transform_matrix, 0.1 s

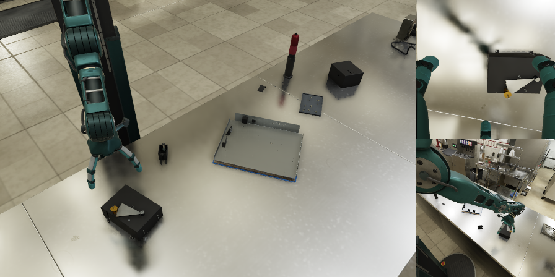R 538 -12 161, 0 0 -100, 99 14 0, 148, tips 0 -84 153, 73 42 153, -73 42 153. Base. Camera 1271 62 932, -68 23 -69, 32 95 0
matrix: -0.141 0.990 -0.003 0.538 0.990 0.141 0.000 -0.012 0.000 -0.003 -1.000 0.161; gripper: 0.148; thumb: 0.000 -0.084 0.153; index: 0.073 0.042 0.153; middle: -0.073 0.042 0.153
base: 0.000 0.000 0.000

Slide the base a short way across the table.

matrix: -0.125 0.992 -0.002 0.538 0.992 0.125 0.000 -0.018 0.000 -0.002 -1.000 0.162
base: 0.007 0.000 0.107
